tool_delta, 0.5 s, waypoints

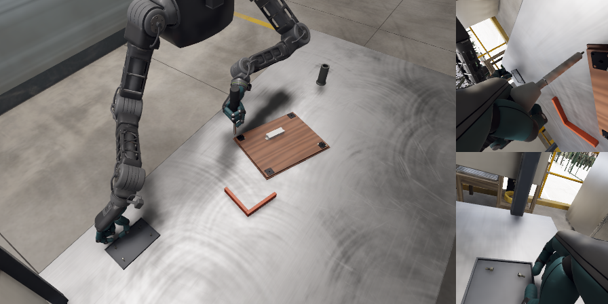R -349 943 438, 12 97 -23, -89 0 -46, 6, tips 17 32 106, 18 63 108, 6 44 74, -10 40 66. L 53 818 827, 45 24 -86, 87 -32 36, 0, tips 37 -65 102, 20 -35 72, 5 -34 71, -9 -30 68. Base. Camera 962, 0 76 65, 100 0 0

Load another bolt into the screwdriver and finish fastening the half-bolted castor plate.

R500501501500500500501t500500500i500499500m500500499r500500499 L506505509500502501500t497494496i502492484m501490481r499488480 B500500500
